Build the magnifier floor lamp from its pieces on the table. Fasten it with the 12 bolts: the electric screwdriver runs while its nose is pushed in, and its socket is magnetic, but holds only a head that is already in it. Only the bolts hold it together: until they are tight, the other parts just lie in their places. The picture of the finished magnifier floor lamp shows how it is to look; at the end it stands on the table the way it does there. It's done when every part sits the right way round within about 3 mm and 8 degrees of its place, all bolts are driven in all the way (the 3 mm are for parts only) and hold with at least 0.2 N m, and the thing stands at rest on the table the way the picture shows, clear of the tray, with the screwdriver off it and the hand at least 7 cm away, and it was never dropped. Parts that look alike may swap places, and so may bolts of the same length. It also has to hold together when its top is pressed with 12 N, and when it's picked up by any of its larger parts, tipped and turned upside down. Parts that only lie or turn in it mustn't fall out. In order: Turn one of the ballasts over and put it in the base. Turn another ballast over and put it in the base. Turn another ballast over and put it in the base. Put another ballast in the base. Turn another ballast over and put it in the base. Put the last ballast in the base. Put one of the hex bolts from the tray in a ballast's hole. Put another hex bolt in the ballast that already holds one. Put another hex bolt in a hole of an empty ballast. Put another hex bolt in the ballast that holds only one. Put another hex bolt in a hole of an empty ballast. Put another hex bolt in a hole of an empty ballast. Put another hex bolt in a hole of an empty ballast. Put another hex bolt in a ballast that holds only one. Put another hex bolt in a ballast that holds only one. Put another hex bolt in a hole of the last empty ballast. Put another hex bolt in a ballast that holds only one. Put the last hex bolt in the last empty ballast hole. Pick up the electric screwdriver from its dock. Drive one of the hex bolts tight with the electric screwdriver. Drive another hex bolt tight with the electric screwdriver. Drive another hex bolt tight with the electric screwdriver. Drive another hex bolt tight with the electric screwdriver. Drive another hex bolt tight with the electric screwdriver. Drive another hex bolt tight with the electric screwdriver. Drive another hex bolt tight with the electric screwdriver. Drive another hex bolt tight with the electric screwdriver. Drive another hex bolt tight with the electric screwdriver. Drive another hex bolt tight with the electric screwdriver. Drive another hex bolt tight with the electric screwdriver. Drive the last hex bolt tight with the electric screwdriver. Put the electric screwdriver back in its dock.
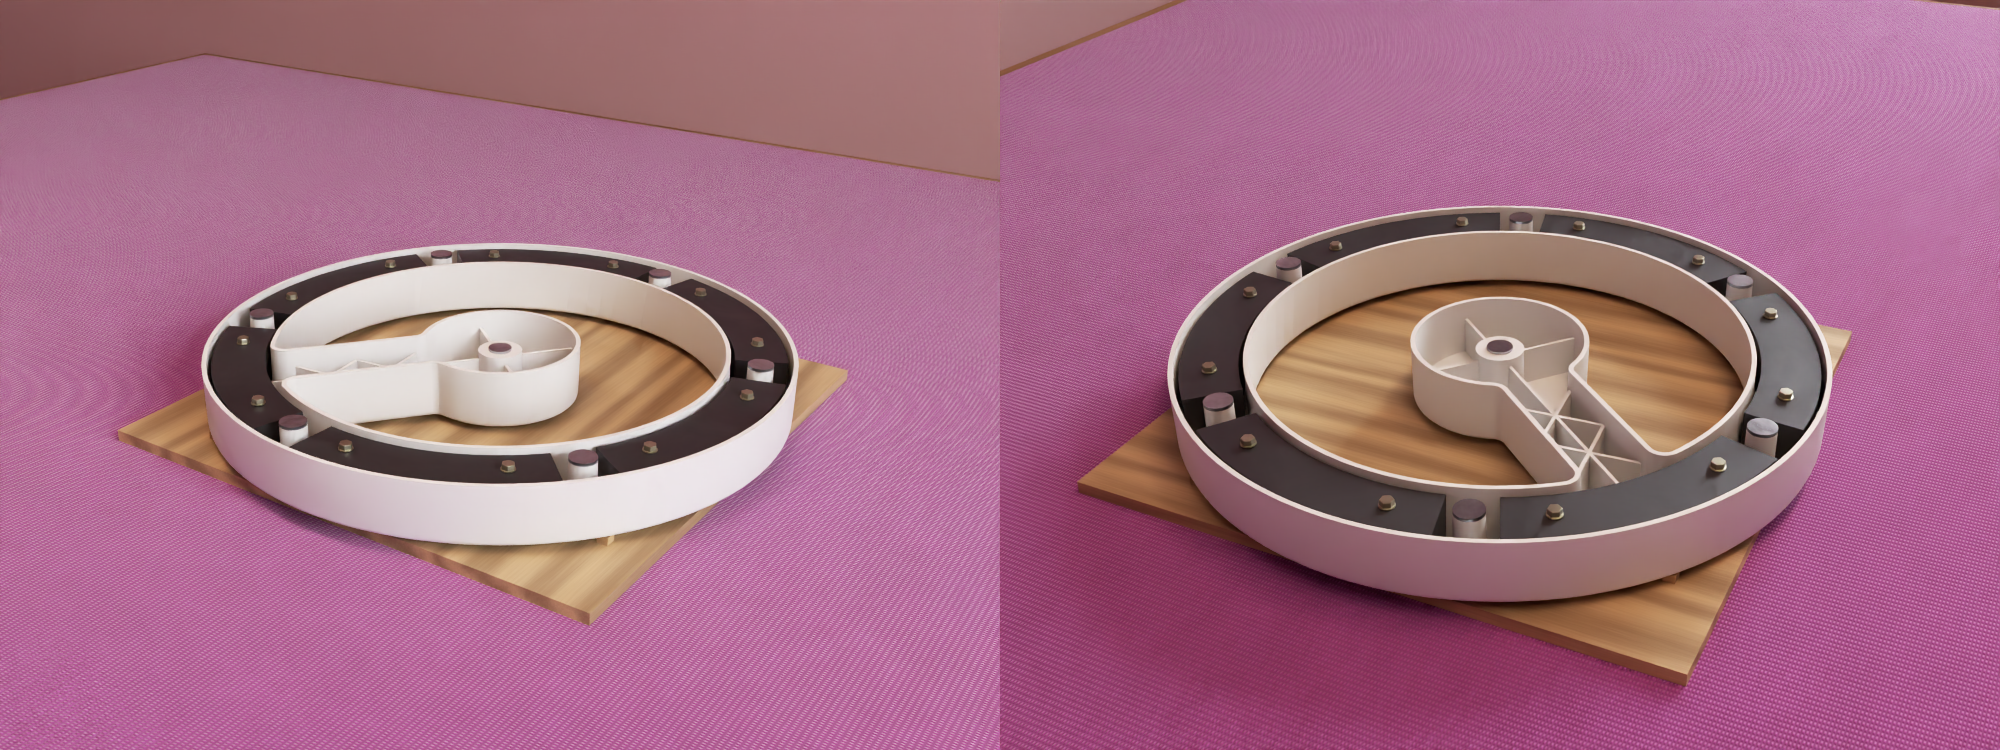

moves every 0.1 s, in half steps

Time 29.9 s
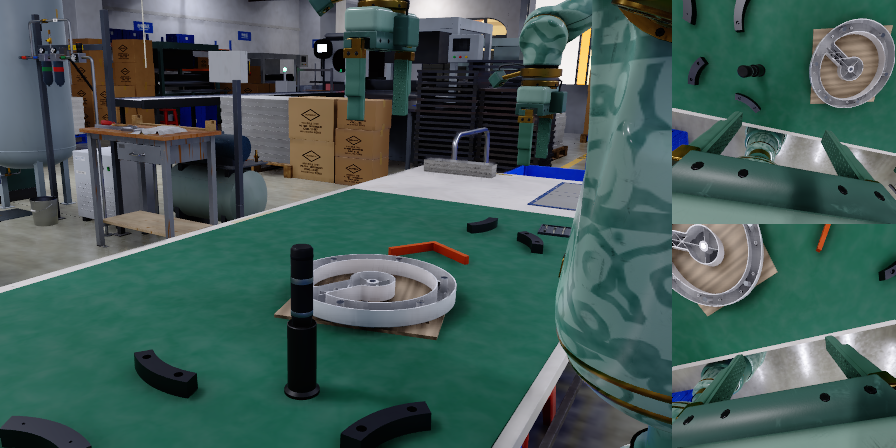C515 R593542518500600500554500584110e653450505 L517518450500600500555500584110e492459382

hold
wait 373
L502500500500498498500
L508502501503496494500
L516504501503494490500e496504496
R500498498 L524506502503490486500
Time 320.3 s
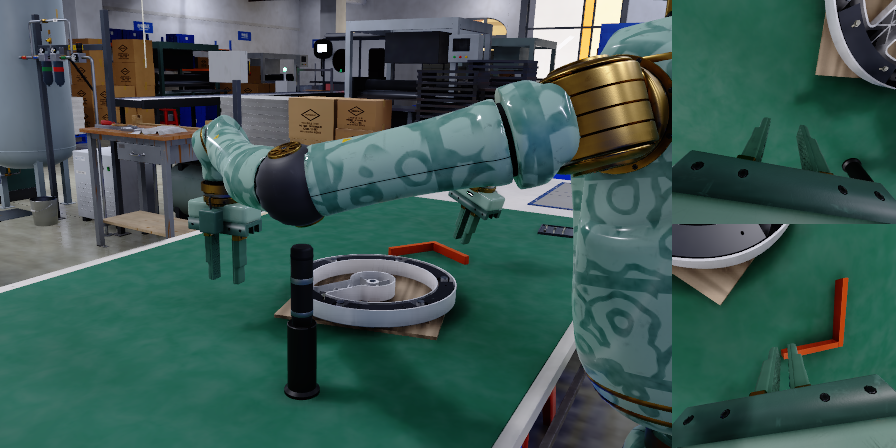C515 R576593565482595525444469577012e658538557 L460587481501600499589499455038e493535417

R591502560514490481500
R591500560514492479500
R589502562514492479500
R587504562514492481500
R587502562512492481500
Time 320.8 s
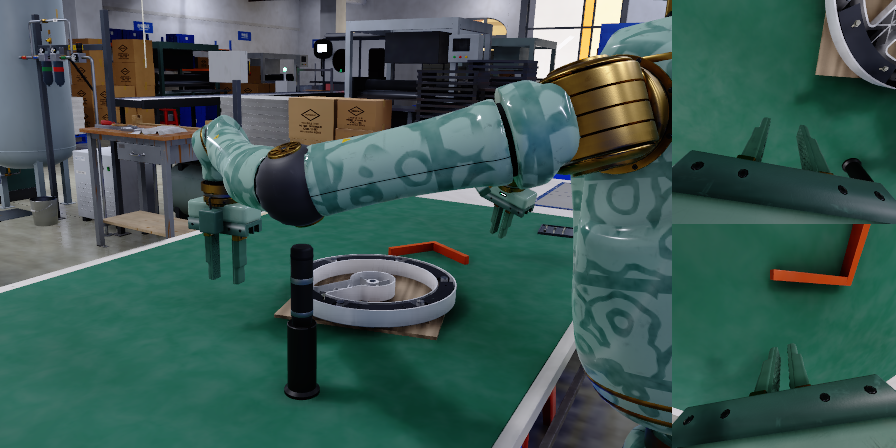C515 R598594581495593535433471568012e674534556 L460587481500600499589499455038e493535417

R589502562512492479500
R587502562512494479500
R587500562512494481500
R587500560512492481500
R587500558512492479500
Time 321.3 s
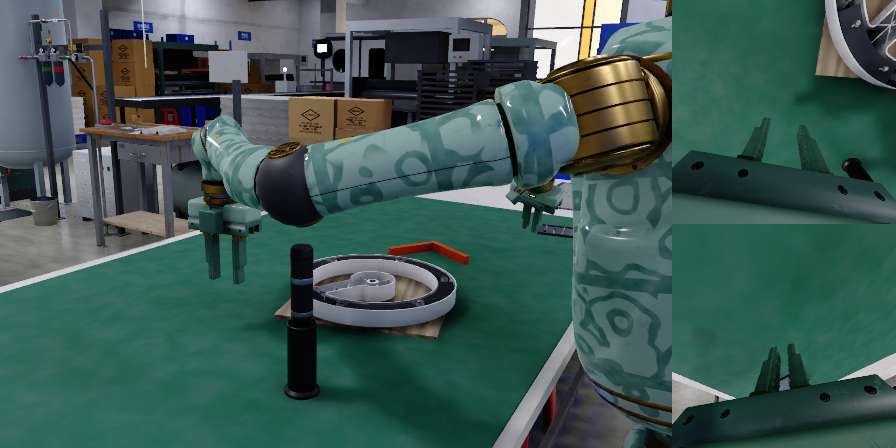C515 R625594600510588546422478559012e686530553 L460587481500600499589499455038e493535417

R587498558512492479500
R585498556510492479500
R587496558510494479500
R589494558512494479500
R589496556510494479500
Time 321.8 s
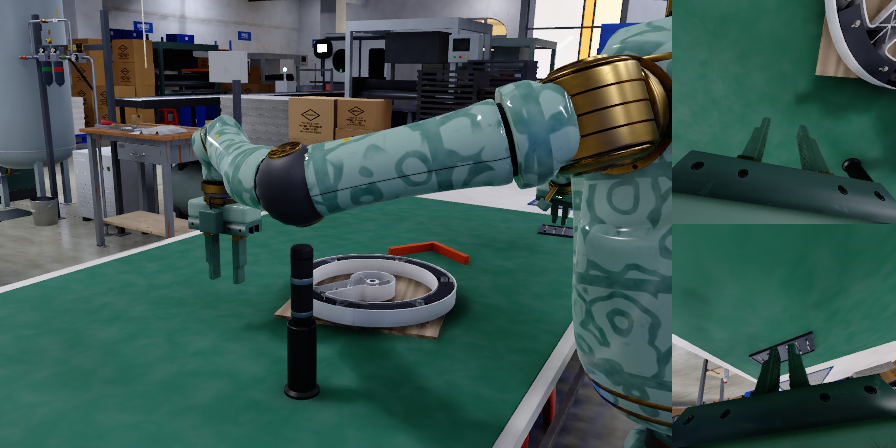C515 R647594615523580555415488552012e694527550 L460587481500600499589499455038e493535417

R589496556510494479500e517486493
R581504556510494481500
R564518550507496487500
R541526538503498492500
R520526524
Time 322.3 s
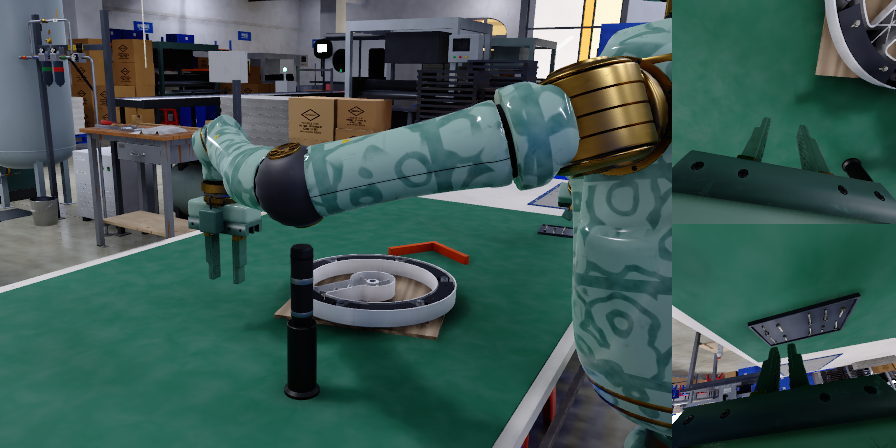C515 R669597631533571562412500547012e695527549 L460586481500600499589499455038e492535417

R507516513
R500506504
hold
hold
R500500498
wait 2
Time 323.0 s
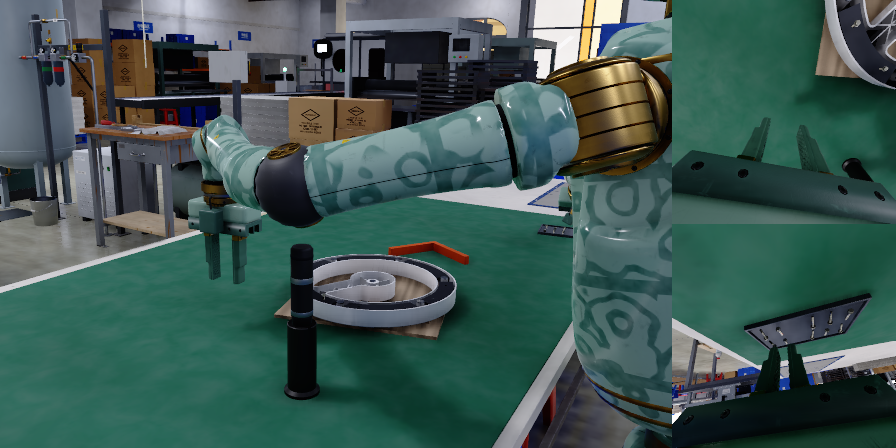C515 R670600633533571562412500547012e694529550 L460587481500600499589499455038e492535417

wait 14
R502500502
R507504511
R512510521
R515514529
R515514529
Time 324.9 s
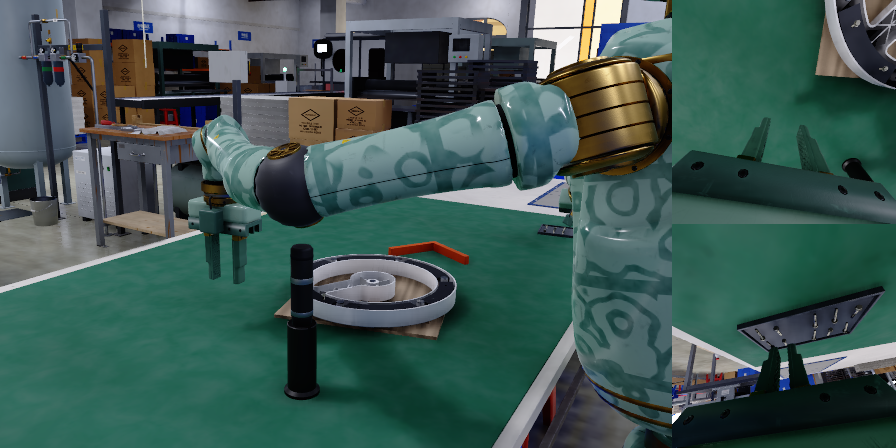C515 R672602637533571562412500547012e691530551 L460587481500600499589499455038e492535417

R510514519
R505514509
R504510504
R500508502
hold
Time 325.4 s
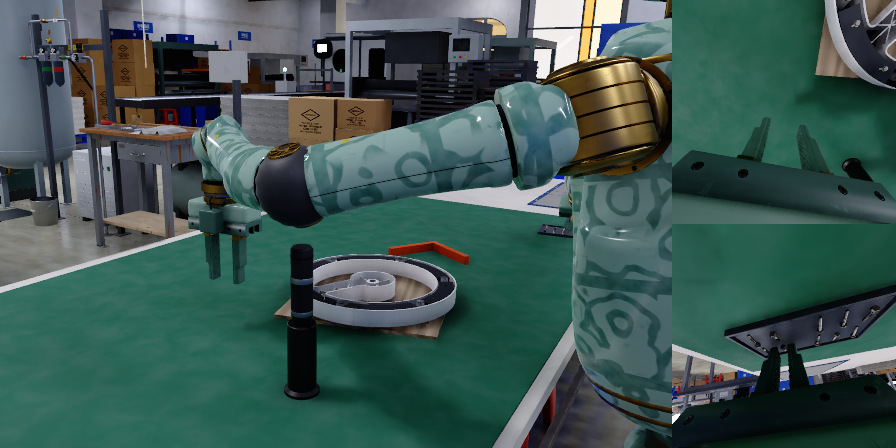C515 R673606640533571562412500547012e688533552 L460587481500600499589499455038e492535417

hold
R500500500502500500488
hold
hold
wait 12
R502498498
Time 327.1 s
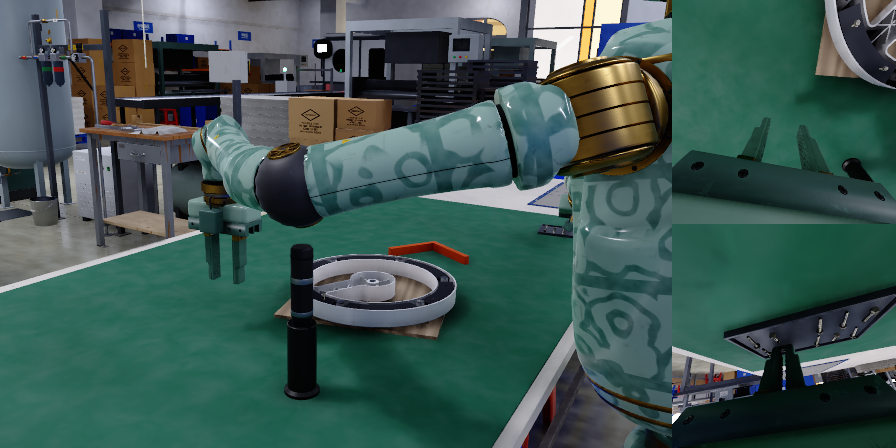C515 R673605640533571563412499547006e688533551 L460587481500600499589499455038e492535417

R502490500
R500478500
R489464489498500502500
R474454476493500505500
R454464456489502509500
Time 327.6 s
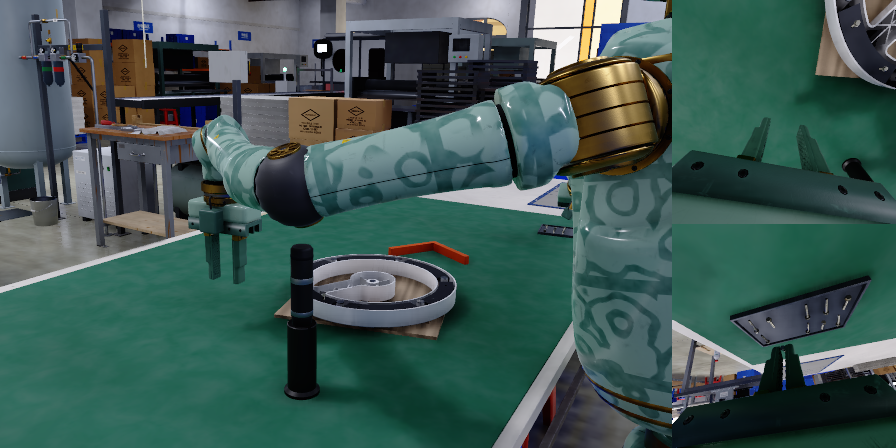C515 R671598638531573561412499547006e692529551 L460587481500600499589499455038e492535417

R437484436487502513500
R428494427487502513500
R426494425485504515500
R426494425483504515500
R424492425483502515500
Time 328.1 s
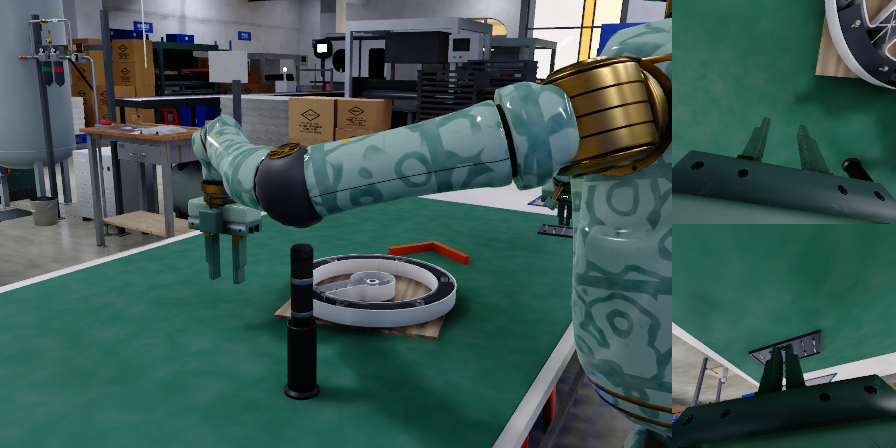C515 R650595617522584549414494550006e694527550 L460587481500600499589499455038e492535417

R420492425485502515500
R420492425485504515500e481496510
R422490425483504515500
R421488423483504515500
R421490423483502513500
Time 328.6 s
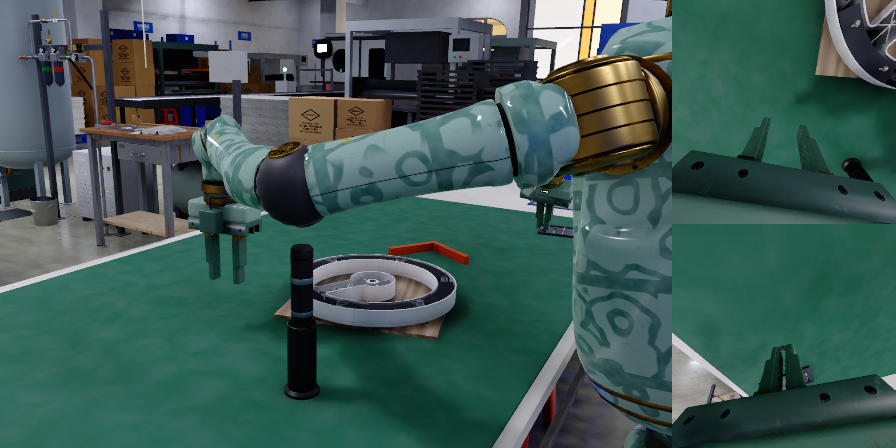C515 R630593598512592537416490553006e689527552 L460587481500600499589499455038e493535417

R420490425483502513500
R420490425483504515500
R421492421483504515500
R423492421485504515500
R423492423485504515500
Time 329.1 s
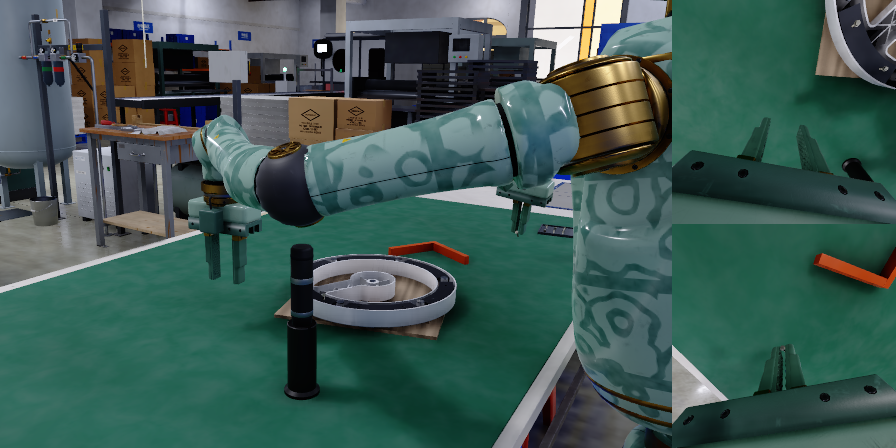C515 R607591575500598521420487558006e679529556 L460587481500600499589499455038e493535417

R424494425483502513500
R424494427483502513500
R426492427483504513500
R428490425483504513500
R428494427483502515500
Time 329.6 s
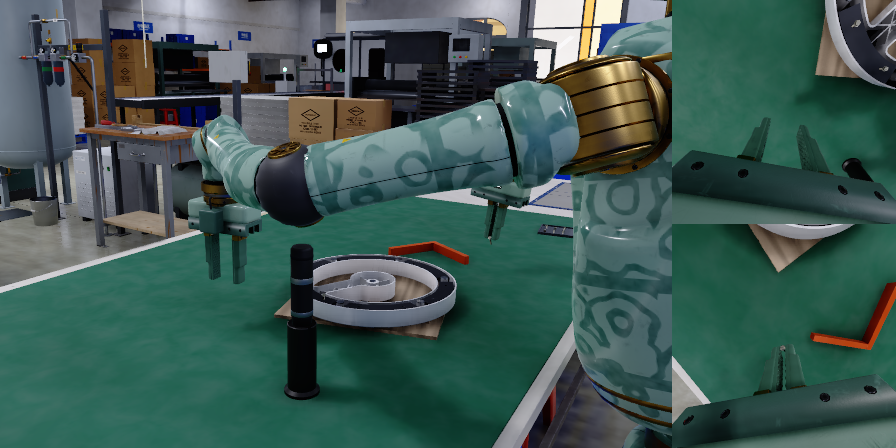C515 R586589554489599505423488563006e665533558 L460587481500600499589499455038e493535417

R426498427483502515500
R424498425483504513500
R425494421485504513500
R425494419485502513500
R427494421483502513500
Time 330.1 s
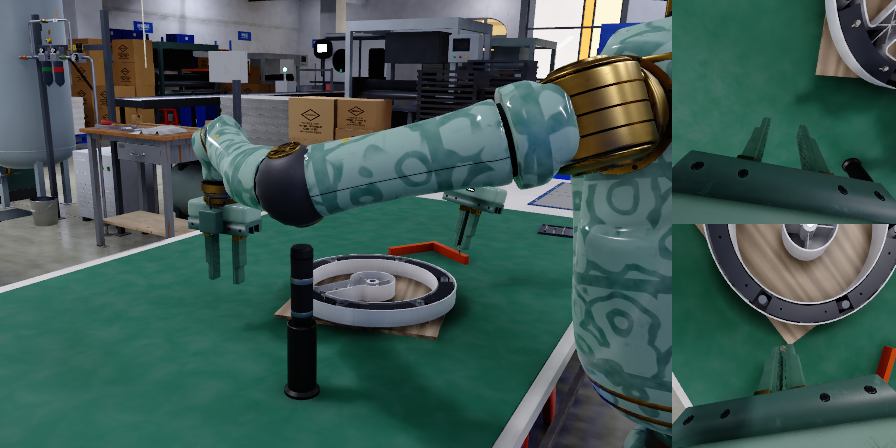C515 R567588535479597492426489566006e648538557 L460587481500600499589499455038e493535417

R426494425483504515500
R424494427483504515500
R424496427483502513500
R422500425483502513500
R422500425483504513500
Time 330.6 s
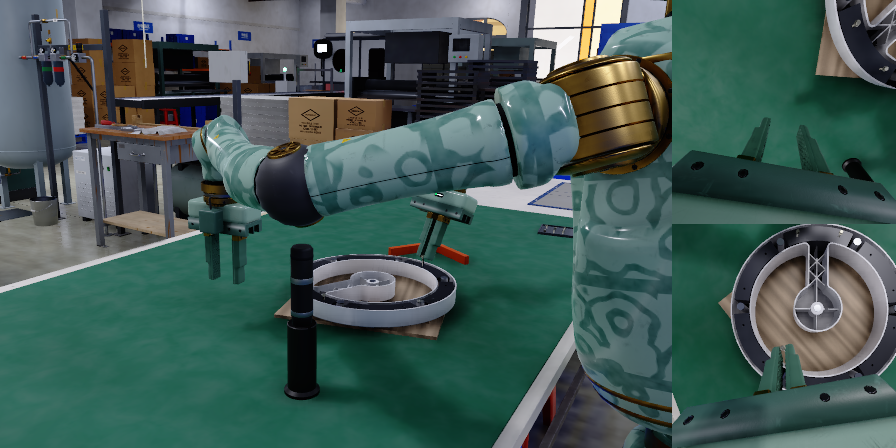C515 R544588512467591475429493570006e631544551 L460587481500600499589499455038e493535417

R422500425483504513500
R426498427483504513500
R428498427483504513500
R428498427483502513500
R428496429483502513500
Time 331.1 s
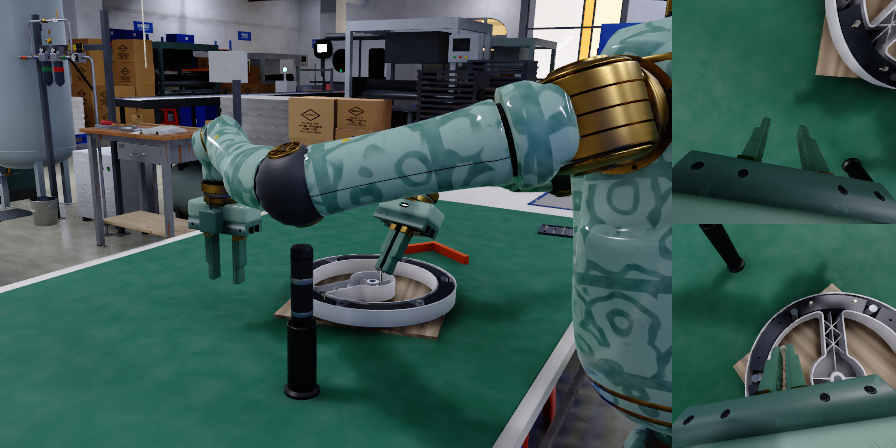C515 R523587491457581461431498573006e614550539 L460587481500600499589499455038e493535417

R441508442487504511500
R459522462491502507500
R480528482495502506500
R494526495
R502518500
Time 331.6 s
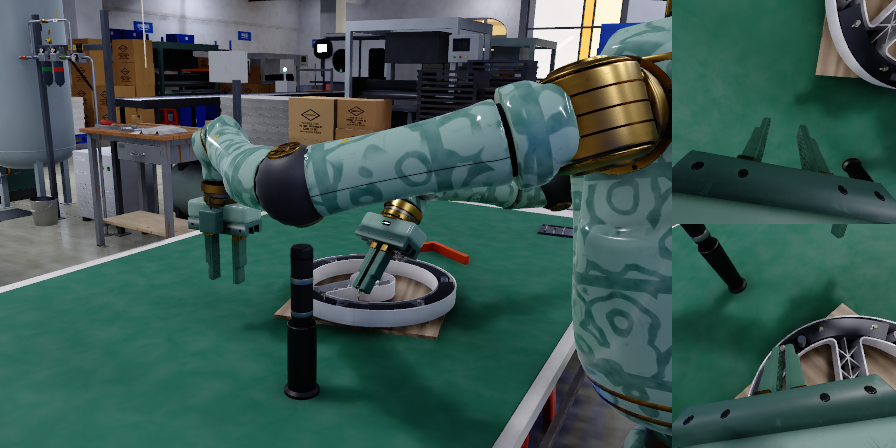C515 R515593483452577457433500574006e609555530 L460587481500600499589499455038e493535417

hold
hold
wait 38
R500500498
R500504498
R500506498498500498500
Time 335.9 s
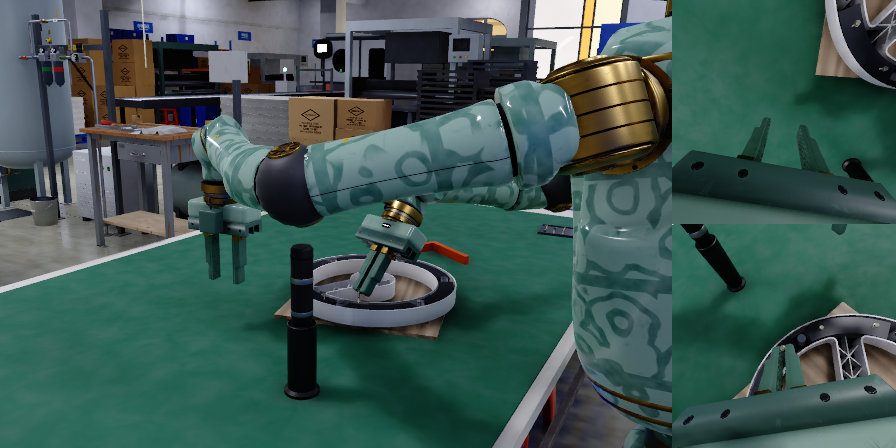C515 R515594484452577457433499574006e609556530 L460587481500600499589499455038e493535417

R500506496
R500504496
R502504498
hold
R500502500
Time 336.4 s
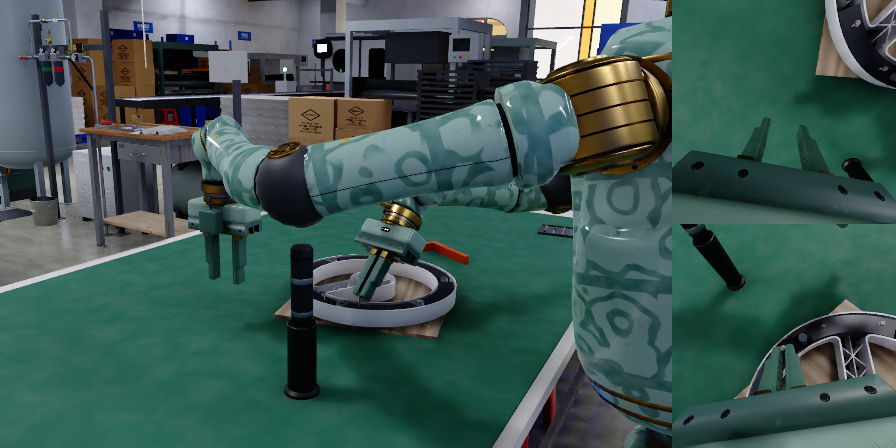C515 R515595483453577457433501574006e609557529 L460587481500600499589499455038e493535417

R500504500
hold
R500504500
hold
R500502500
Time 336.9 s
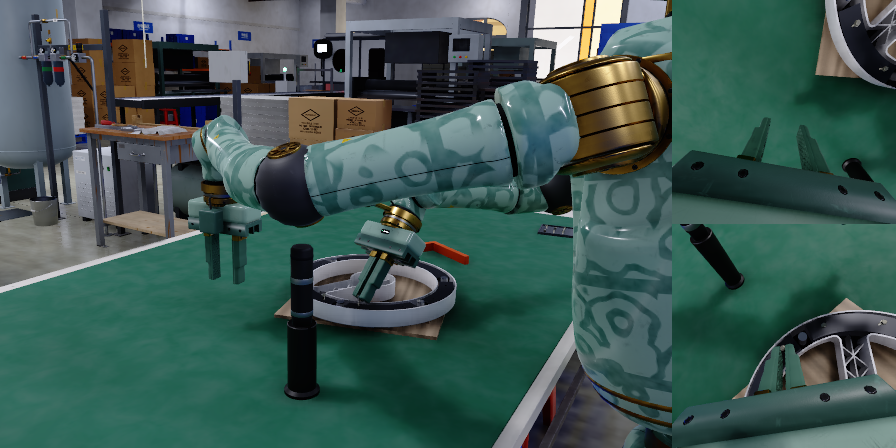C515 R515596483453577457433501574006e609557529 L460587481500600499589499455038e493535417

hold
hold
hold
hold
hold
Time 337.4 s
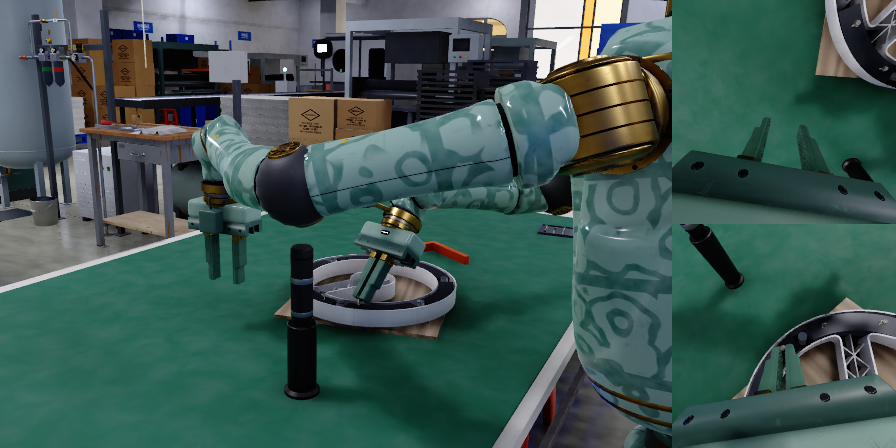C515 R515596483453577457433501574006e609557529 L460587481500600499589499455038e493535417

hold
hold
hold
hold
hold
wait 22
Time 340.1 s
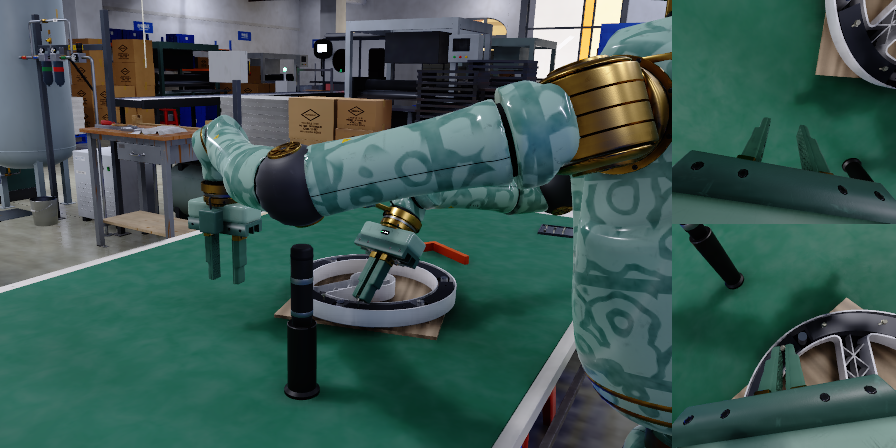C515 R515596483453577457433501574006e609557529 L460587481500600499589499455038e493535417

hold
hold
hold
hold
hold
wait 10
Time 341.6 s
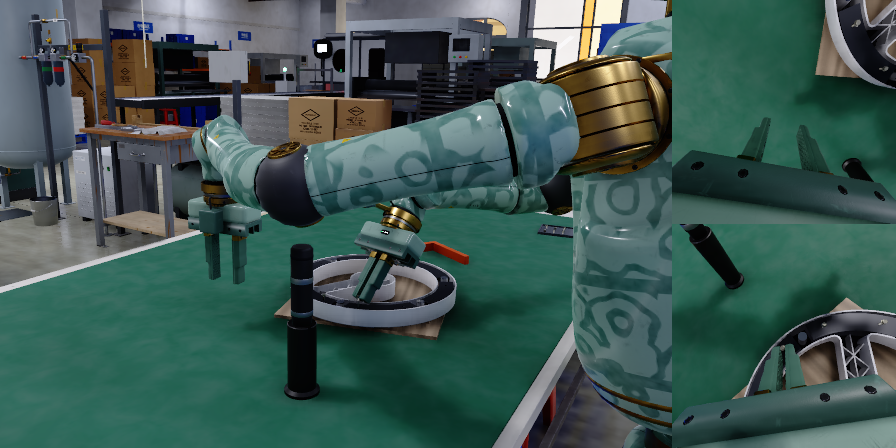C515 R515596483453577457433501574006e609557529 L460587481500600499589499455038e493535417

hold
hold
hold
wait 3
R500498498500500500514
R500498498500500500506
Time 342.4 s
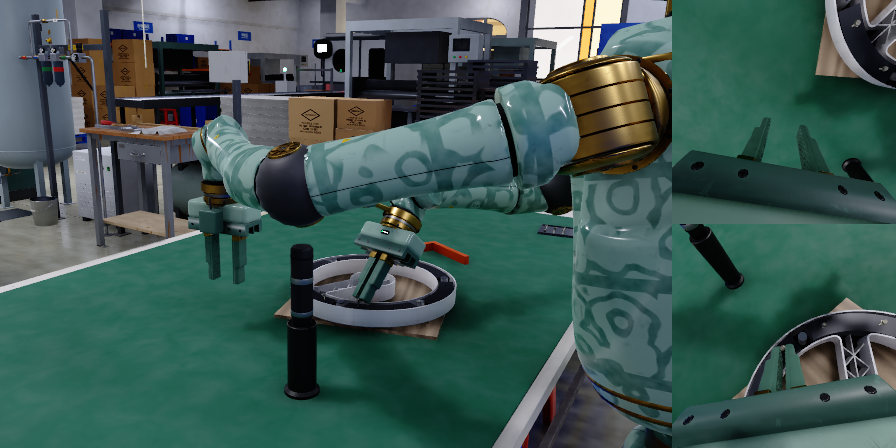C515 R515596483453577457433501574019e609557529 L460587481500600499589499455038e493535417

hold
R502500500
R502496500
R502484500
R508474505502500500500
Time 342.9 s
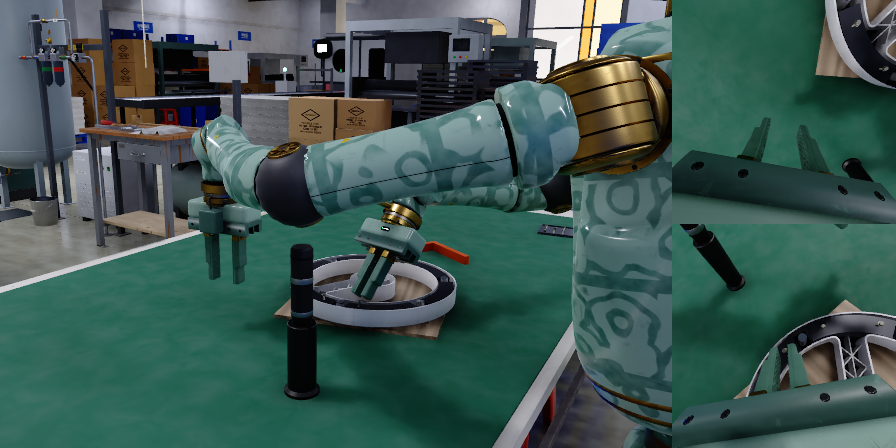C515 R515594483453577457433501574012e609556529 L460587481500600499589499455038e493535417

R524468520506498497500
R545472540511498493500
R563488558515498491500
R574500567519496488500
R578504571519496486500
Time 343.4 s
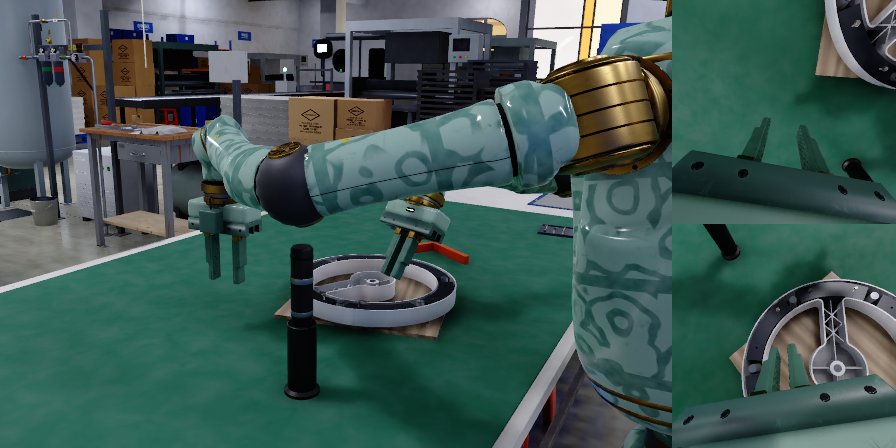C515 R530590497460585467431496572012e617551540 L460587481501600499589499455038e493535417

R580504571519496488500
R582504574519496488500
R580504573519496486500
R580506573520496484500
R580506571519496486500
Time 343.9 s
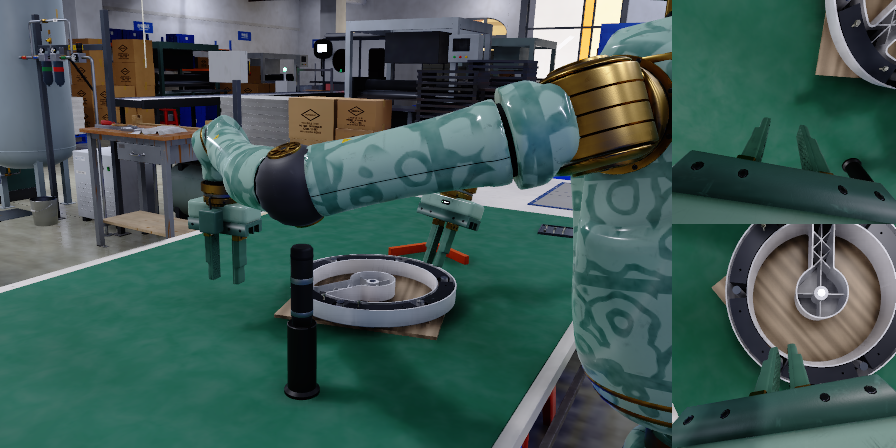C515 R550591516470594481429492569012e633544552 L460587481501600499589499455038e493535417

R580508569519496486500
R582508572519496486500
R580504573519496486500
R580504573520494484500
R582504572520496484500
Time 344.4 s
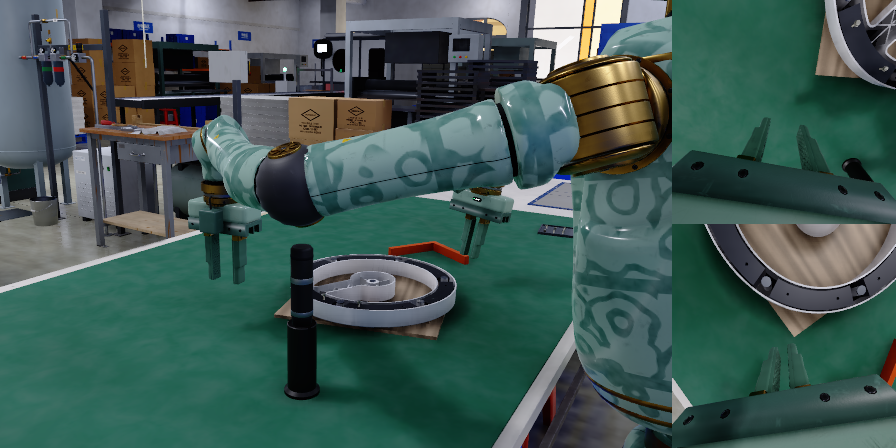C515 R574593538484599499424488564012e650537557 L460587481501600499589499455038e493535417

R582502572519496486500
R584500574519496486500
R584500576520496484500
R582502574518496484500
R580502571518496484500
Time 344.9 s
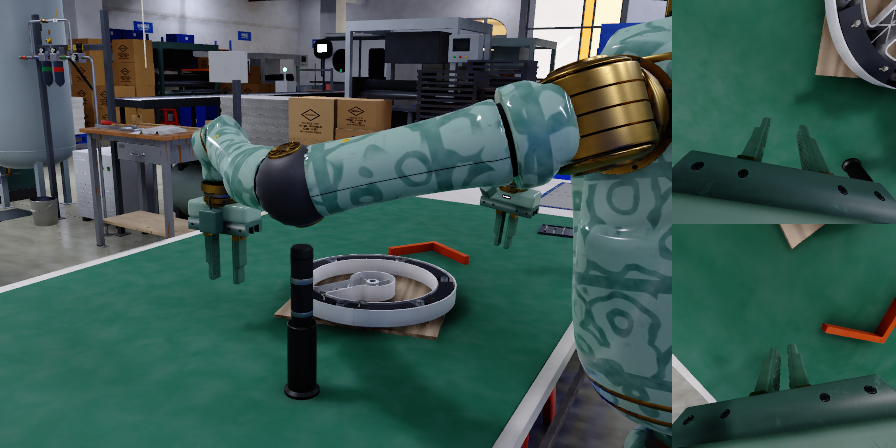C515 R596593558497599516420488559012e667532558 L460587481500600499589499455038e493535417

R580500571520496484500
R580498573519496486500
R580498573517498485500
R578500575518498484500
R576500573520496484500
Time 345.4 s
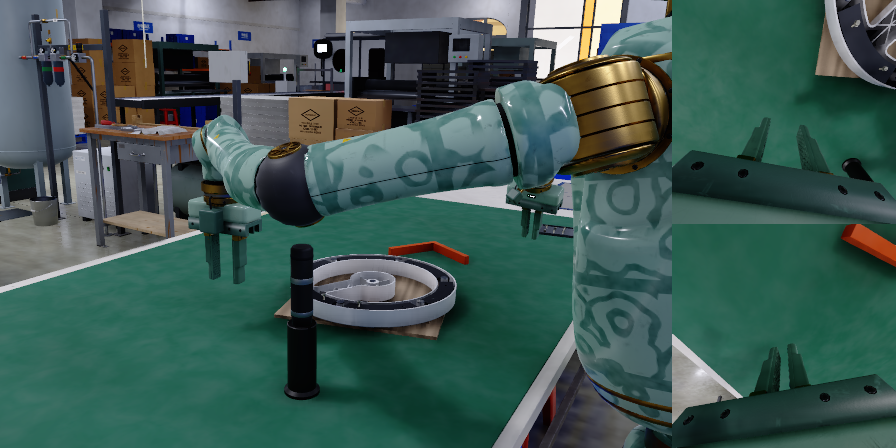C515 R618593579510594533417490554012e681528555 L460587481500600499589499455038e493535417

R578500569520496484500
R580500567517496485500
R580498569517498485500
R582498572518498484500
R584498572518496484500
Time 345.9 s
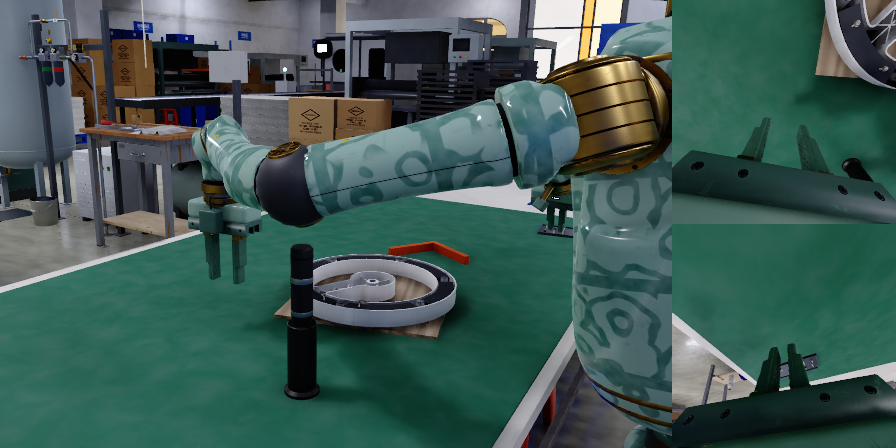C515 R640593599522585548414494550012e692526551 L460587481500600499589499455038e493535417

R580498573517496485500
R578500573517498485500
R576500571518498484500
R569506564515498485500
R555520557511498489500
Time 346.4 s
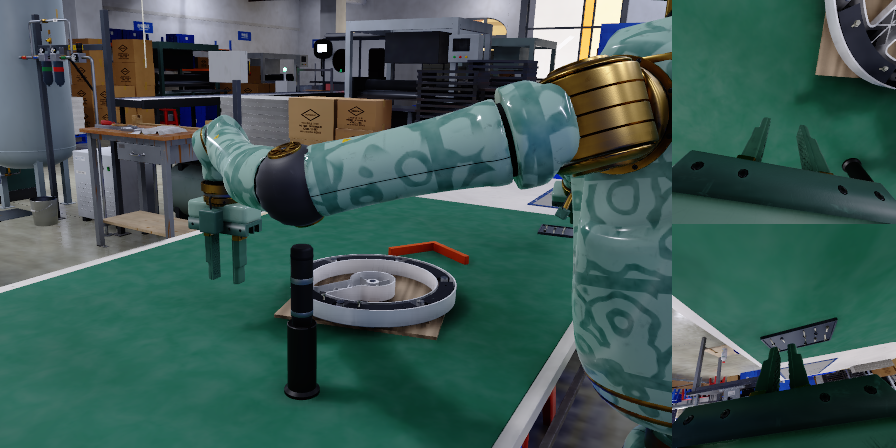C515 R661595618533573560412500548012e697525548 L460587481500600499589499455038e493535417

R538530544507498495500
R520528526
R507520513
R500508504502500500500
hold
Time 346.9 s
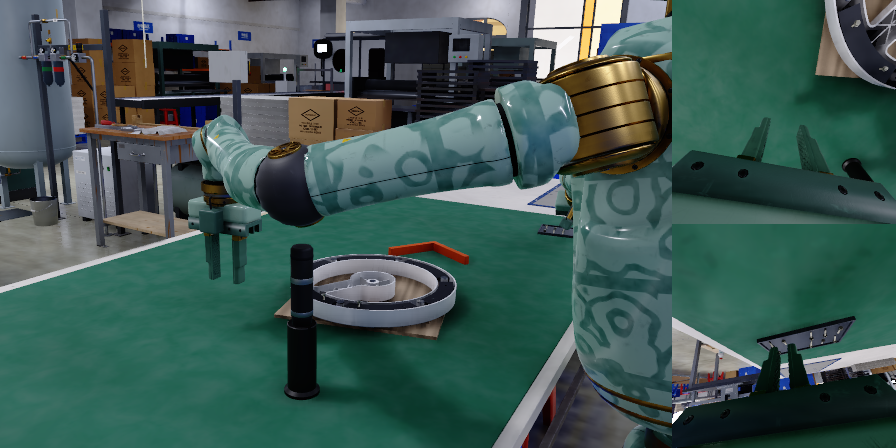C515 R665600624534571562412500547012e695528549 L460587481500600499589499455038e493535417

hold
R500500498
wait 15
R504500502
R507502509500496500500
R512506519500494500500
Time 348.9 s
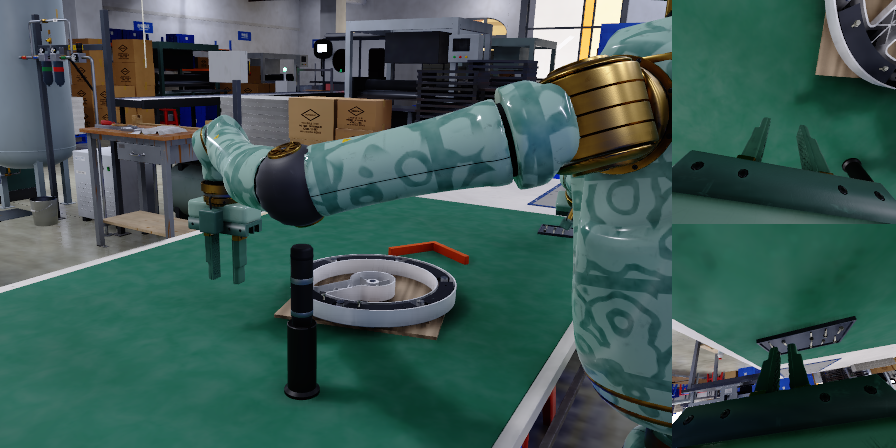C515 R665600624533571562411500546012e695528549 L460587481500600499589499455038e493535417

R519512530500492500500e496496502
R519514530500492500500
R512512519
R505514509
R502512504500498502500
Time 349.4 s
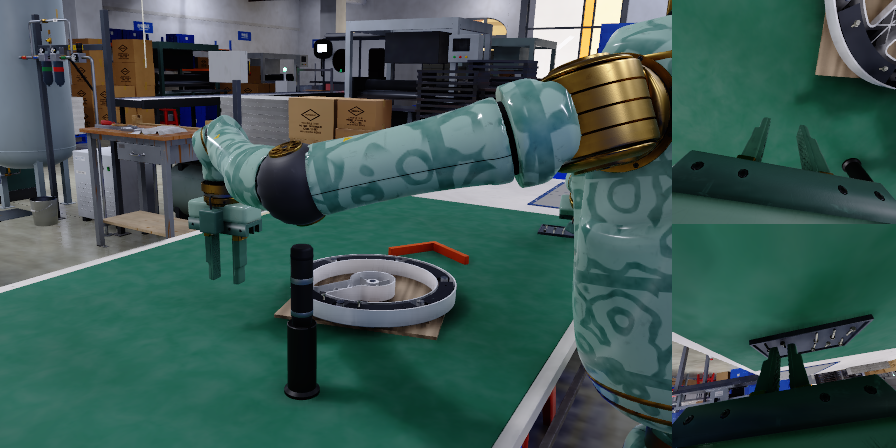C515 R669604630530571564409500542012e694528549 L460587481500600499589499455038e493535417

R502508500
hold
hold
R500498500502500500488
hold
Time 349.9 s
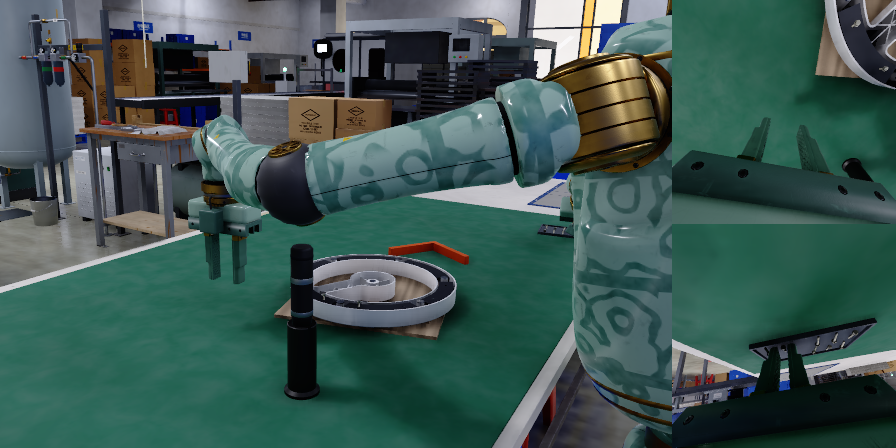C515 R669605631529571564409499542007e694529549 L460587481500600499589499455038e493535417

hold
hold
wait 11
R500492498
R500482498
R493468491498500502500
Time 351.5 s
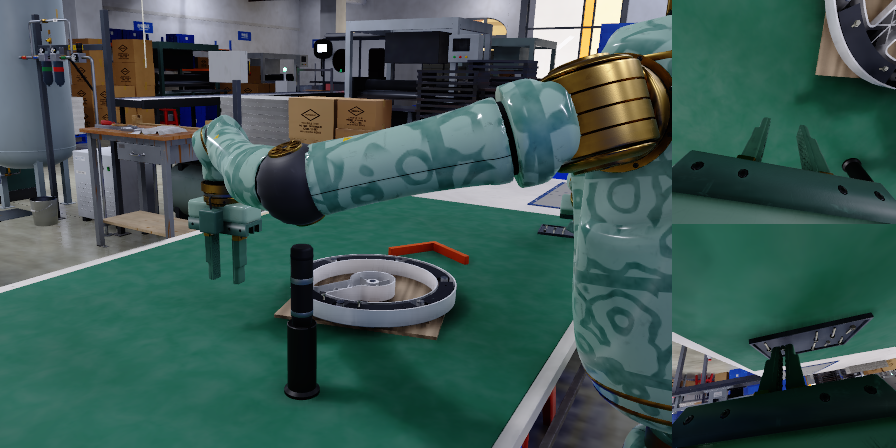C515 R669603631529571564409499542006e695528549 L460587481500600499589499455038e493535417

R480458476494502503500
R462466456489502507500
R441484437487502513500
R433494424484504517500
R427498421482504516500
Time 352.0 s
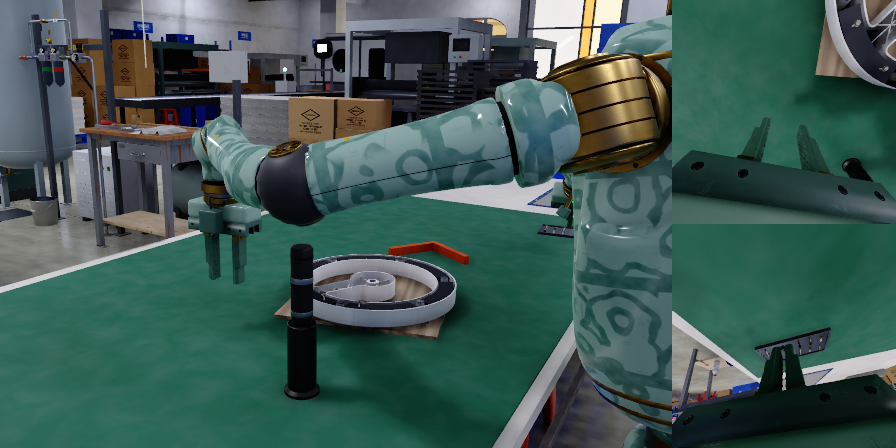C515 R655597615522580555410494544006e698524548 L460587481500600499589499455038e493535417

R427500421480504516500
R429502421480504516500
R431502421480504516500
R431498423481504514500
R429496423481504514500e479500514
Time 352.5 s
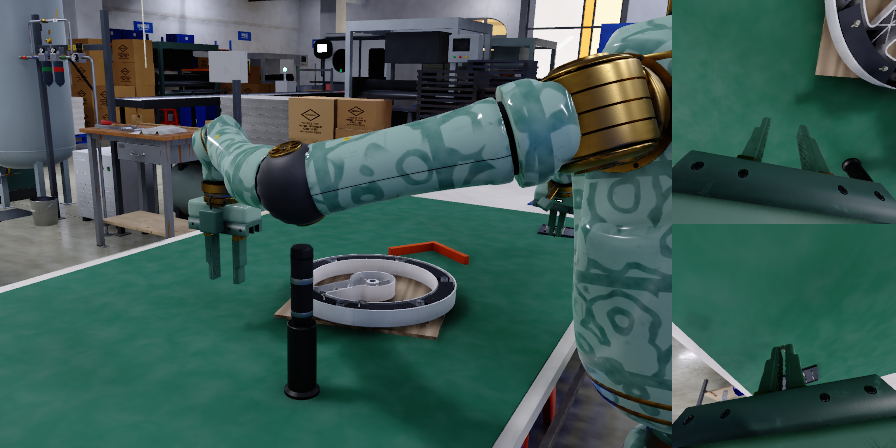C515 R635596594511591540413489549006e695525549 L460587481500600499589499455038e493535417

R425494423482504516500
R425492423482504516500
R425494419481504514500
R423496415479504514500
R425496415481504514500
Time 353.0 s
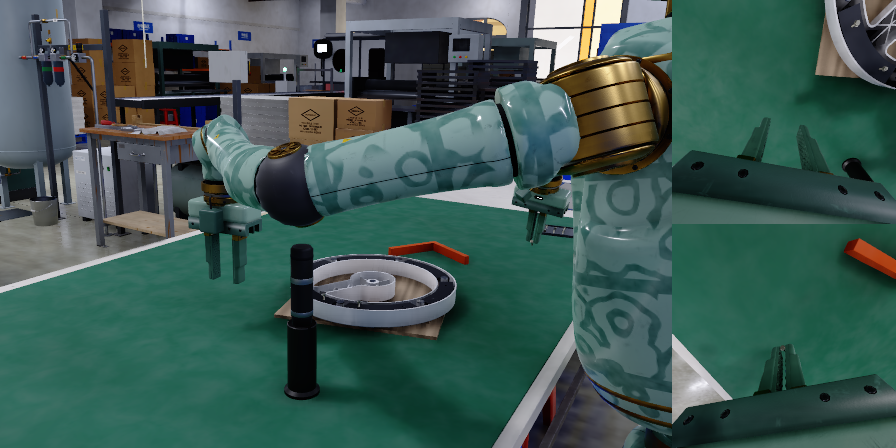C515 R615595572499597523417486554006e686527553 L460587481500600499589499455038e492535417

R429494417481504514500
R429494419481504514500
R429492419481504514500
R427488419481504514500
R427488419481504514500
